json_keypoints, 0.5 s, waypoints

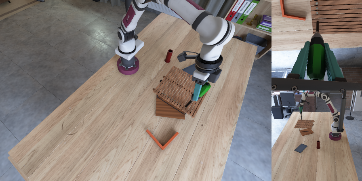R 488 -164 309, 29 -5 -96, 18 98 0, 31. Camera 410 -489 725, -28 41 -87, 82 57 0
{"arm": {"points": [453.5, -157.8, 423.4, 483.4, -188.5, 308.5, 492.4, -138.7, 308.7]}}

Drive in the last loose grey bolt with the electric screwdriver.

{"arm": {"points": [453.1, -158.0, 421.6, 485.7, -173.6, 306.8, 489.3, -153.8, 306.9]}}
